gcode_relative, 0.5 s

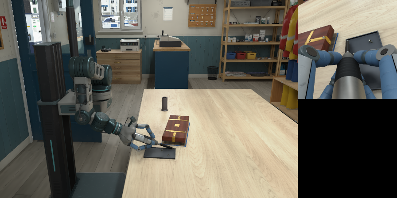R 425 -376 810, 89 11 -45, -38 -39 -84, 23, tips 0 -26 155, 28 0 156, 0 16 156, -15 0 156. Base. Camera 430 -1495 1374, -1 95 -30, 100 1 -1

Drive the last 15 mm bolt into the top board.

G91 G1 X0.6 Y1.7 Z0.8 A12.6 B2.0 C-5.7 S8.4
